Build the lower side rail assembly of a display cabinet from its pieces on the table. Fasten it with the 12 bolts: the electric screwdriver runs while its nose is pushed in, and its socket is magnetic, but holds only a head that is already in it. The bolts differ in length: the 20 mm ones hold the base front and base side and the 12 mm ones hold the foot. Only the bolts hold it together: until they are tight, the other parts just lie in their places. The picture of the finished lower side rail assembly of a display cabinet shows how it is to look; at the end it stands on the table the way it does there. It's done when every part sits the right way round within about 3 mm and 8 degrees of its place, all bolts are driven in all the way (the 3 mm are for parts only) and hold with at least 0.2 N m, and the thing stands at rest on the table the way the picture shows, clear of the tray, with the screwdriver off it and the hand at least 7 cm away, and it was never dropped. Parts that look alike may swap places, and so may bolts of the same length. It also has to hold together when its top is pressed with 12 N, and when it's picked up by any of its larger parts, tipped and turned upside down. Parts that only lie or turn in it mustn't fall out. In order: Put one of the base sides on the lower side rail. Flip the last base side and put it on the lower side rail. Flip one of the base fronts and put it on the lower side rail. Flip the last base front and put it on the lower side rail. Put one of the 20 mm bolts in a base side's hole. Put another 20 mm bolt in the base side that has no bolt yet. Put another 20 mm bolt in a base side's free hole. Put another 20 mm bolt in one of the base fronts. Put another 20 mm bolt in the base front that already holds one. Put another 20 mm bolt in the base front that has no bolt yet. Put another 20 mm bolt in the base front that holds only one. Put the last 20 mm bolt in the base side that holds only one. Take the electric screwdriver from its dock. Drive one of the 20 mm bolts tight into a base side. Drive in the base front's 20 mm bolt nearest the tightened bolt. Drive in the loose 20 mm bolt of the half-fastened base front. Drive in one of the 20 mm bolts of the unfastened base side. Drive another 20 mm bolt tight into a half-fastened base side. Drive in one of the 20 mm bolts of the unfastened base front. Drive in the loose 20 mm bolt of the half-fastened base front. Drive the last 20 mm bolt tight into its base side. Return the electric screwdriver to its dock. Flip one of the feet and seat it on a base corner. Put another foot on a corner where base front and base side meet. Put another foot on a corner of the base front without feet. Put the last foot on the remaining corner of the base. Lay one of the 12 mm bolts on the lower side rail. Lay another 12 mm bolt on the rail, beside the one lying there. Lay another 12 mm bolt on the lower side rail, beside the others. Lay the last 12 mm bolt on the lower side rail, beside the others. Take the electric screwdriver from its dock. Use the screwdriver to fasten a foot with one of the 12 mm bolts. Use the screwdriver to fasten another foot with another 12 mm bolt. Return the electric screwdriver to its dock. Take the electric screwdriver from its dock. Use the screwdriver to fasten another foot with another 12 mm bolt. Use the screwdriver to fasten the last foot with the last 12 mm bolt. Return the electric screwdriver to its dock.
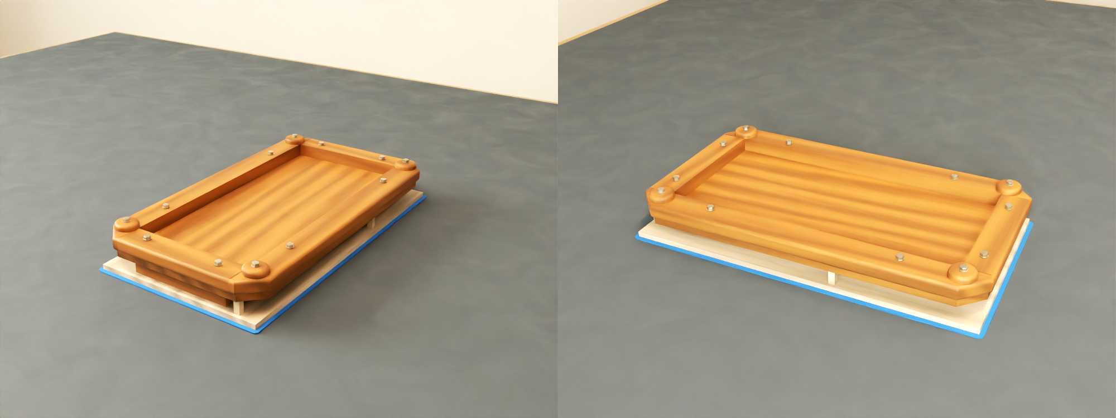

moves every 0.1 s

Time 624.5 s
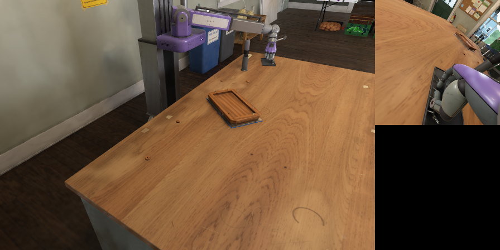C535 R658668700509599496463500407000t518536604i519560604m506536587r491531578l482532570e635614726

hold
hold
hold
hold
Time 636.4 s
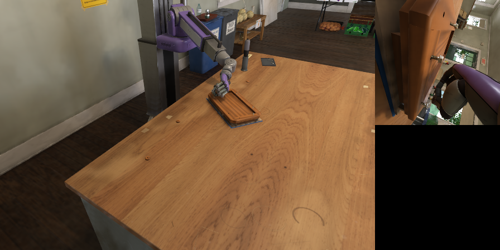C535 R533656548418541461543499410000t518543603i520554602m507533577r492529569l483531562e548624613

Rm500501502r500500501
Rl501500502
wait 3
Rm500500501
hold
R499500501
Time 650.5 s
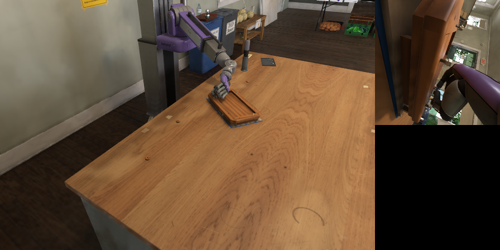C535 R533657548417540461543500410000t518537604i519559604m506536585r491531577l482532569e549625613

Rt500497500i500502500m500501502l500501502
hold
hold
hold
R500499501
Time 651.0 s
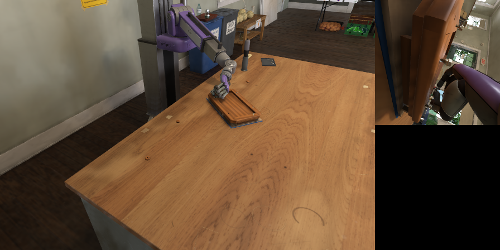C535 R533657548417540461543500410000t518535604i519561604m506536587r491532578l482532571e549625613

R501498501
R502496501
R504494502
R506488504500500499500t500501500i500499500
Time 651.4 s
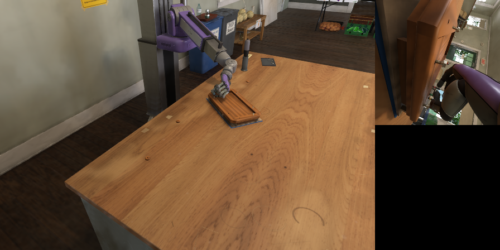C535 R534656549417540461543500410000t518535604i519561604m506536587r491532578l482532571e549624613

R507480506499501497500t500502499i500498499m500499498r500499497l501500498
R513478512498504490500m500498496r500499496l501499497
R525483522496508481500t500502499i500498499m500498496r500499496l501499496
R535488530494511475500t500500501i500500501m500501502r500500502l500500502
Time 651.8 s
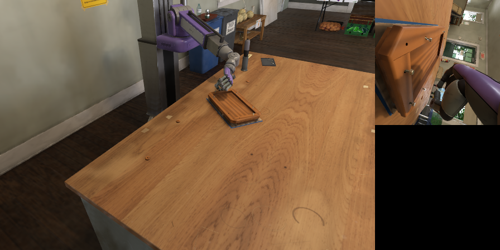C535 R541649554422551464537491408000t518536603i519559603m506535583r492531575l482532568e554616617

R538490533494512473500r500501503l500501502
R538490533494512473500
R538489533495513473500l500501502
R538490533496513474500
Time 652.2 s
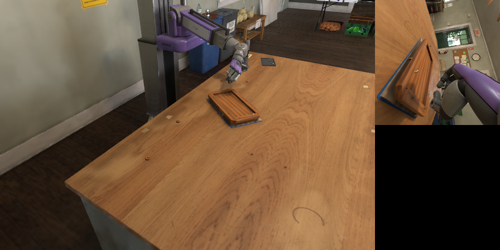C535 R557646568440574470514474405000t518536604i519560604m506536587r492532578l482532570e563608628

R538492533497513475500l500500501
R537494534498513476500
R536496535499513477500
R536497536500513478500
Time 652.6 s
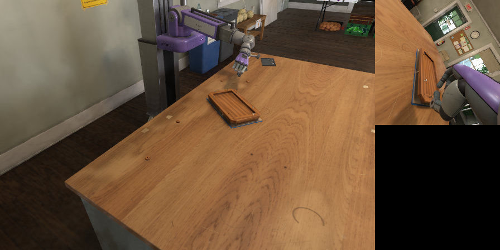C535 R573644582464590476487470406000t518536604i519560604m506536587r492532578l482532571e573602637

R535499536500513480500
R535499537501513481500
R535499538502513482500
R535499538502513482500
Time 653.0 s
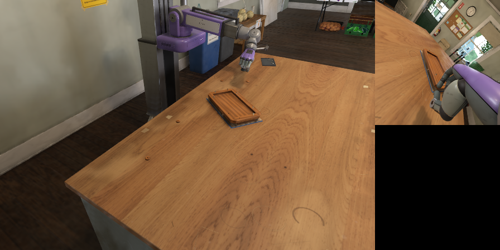C535 R586643595483597480466475409000t518536604i519560604m506536587r492532578l482532571e582598647

R535499538503514483500
R534500539503514485500
R532500539503514486500
R532500540504514487500
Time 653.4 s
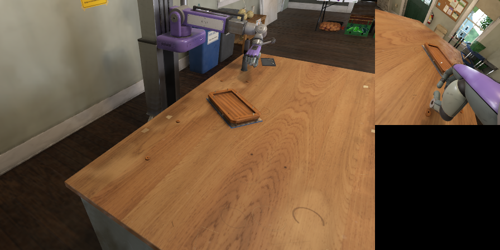C535 R601643612502599484445488417000t518536604i519560604m506536587r492532578l482532571e592595657

R531500541504513488500
R531500542504509490500
R530500542503505493500
R530500543502500496500
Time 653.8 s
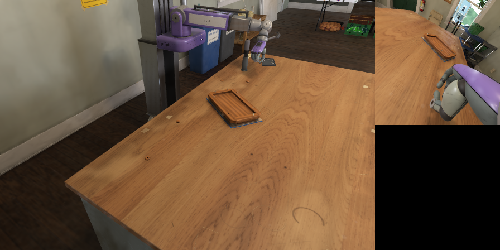C535 R616643631516598488431502427000t518536604i519560604m506537587r492532578l482532571e601593668

R530500543502496497500
R530500543502493498500
R530501543501492499500
R529503543501491500500
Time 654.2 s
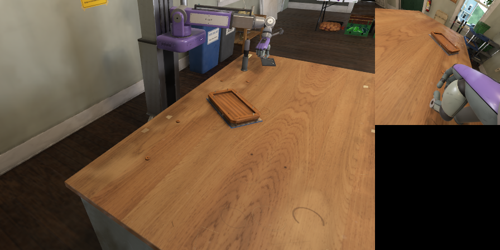C535 R627644647519598490436505423000t518536604i519560604m506536587r492532578l482532571e610593683

R528507543501490501500
R527511543501490502500
R525514543501491502500
R525517542501492502500
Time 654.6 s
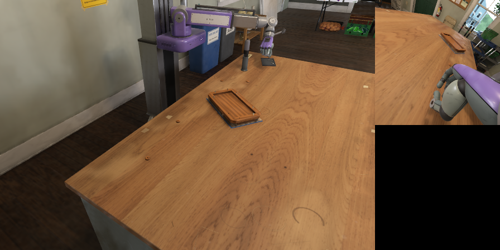C535 R640648667517598493448503415000t518536604i519560604m506537587r492532578l482532571e618596698

R524520541501492503500
R524523540501492504500
R523524538501492504500
R521524535501493503500
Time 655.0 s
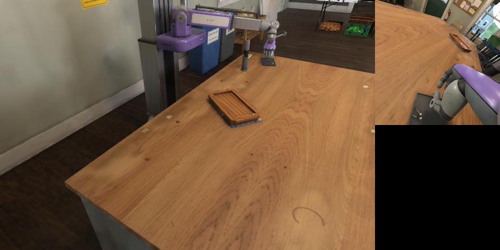C535 R650658684512599495457501410000t518536604i519560604m506536587r492532578l482532571e628605712

R518522530500495502500
R512519522500496502500
R506518512
R502513503
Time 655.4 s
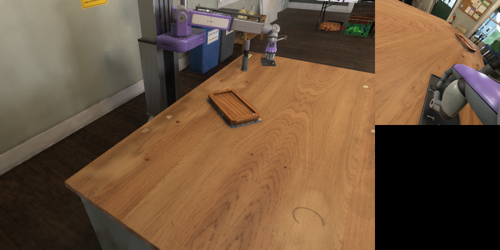C535 R656667693509599495463499407000t518536604i519560604m506536587r492532578l482532571e634612721

hold
hold
hold
Ri500502501
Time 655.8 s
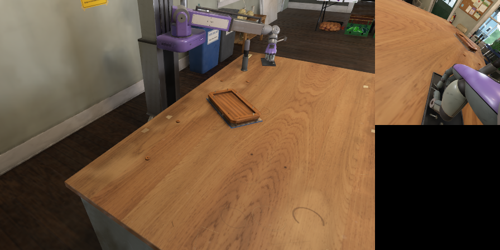C535 R656668693509599496463500407000t518536604i519558604m506536587r492532578l482532571e634614721

R499500500
Ri499502501
Ri499502501
hold
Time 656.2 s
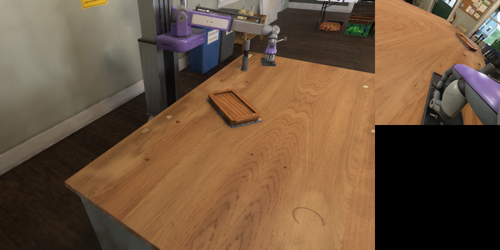C535 R656668694509599496463500407000t518536604i519559603m506537587r492532578l482532571e634614721

R499501500501499500500
R499502501
R499502501500499499500i499503502
R500501500i500501500
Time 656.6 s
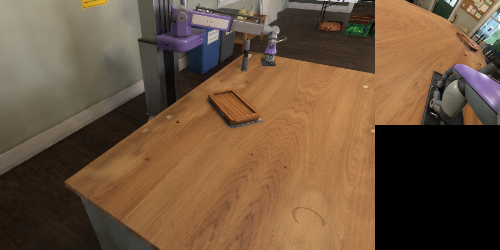C535 R656669694510599497464500407000t518536604i518561605m506537587r492532578l482532571e633614721

R499502500i500499500
R499503499
R499503500i500499500
hold
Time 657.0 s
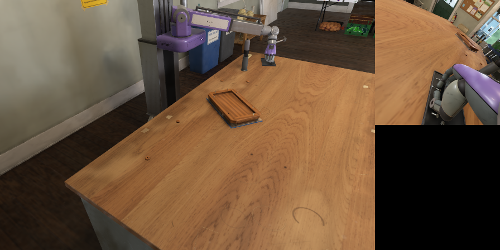C535 R656670694510599496464500407000t518536604i519560604m506537587r492532578l482532571e633615721

R499502499
R499501498
R499501497
hold
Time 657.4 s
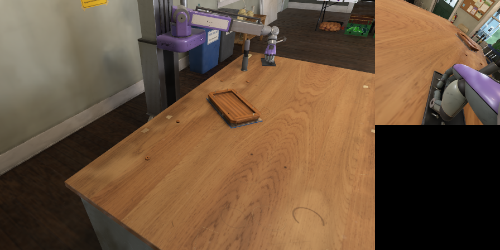C535 R656670694510599496464500407000t518536603i519559604m506537587r492532578l482532571e633615721

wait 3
Rt500502501i500499500
Rt500501500r500499499
Rt501504498i501496498m500498497r500499496l501499497
R499501499t500505498i501495497m500498496l501499496
Ri501495498m500498496r500499496l502499496
